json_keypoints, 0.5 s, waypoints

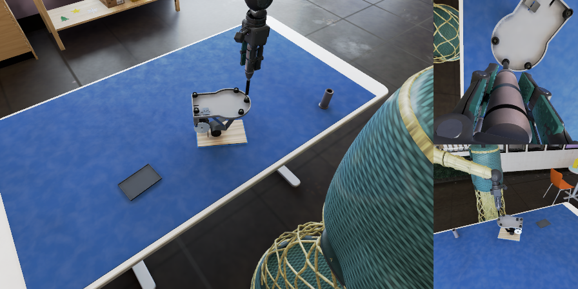R 655 71 377, -1 1 -100, 100 0 -1, 34. Base. Camera -41 544 981, 55 -27 -79, -44 -90 0
{"arm": {"points": [656.4, 69.4, 497.2, 628.7, 71.0, 377.4, 682.3, 71.2, 377.0]}, "base": [0.0, 0.0, 0.000]}

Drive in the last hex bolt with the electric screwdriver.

{"arm": {"points": [657.1, 67.5, 487.3, 646.6, 68.9, 367.3, 666.6, 69.0, 367.2]}}
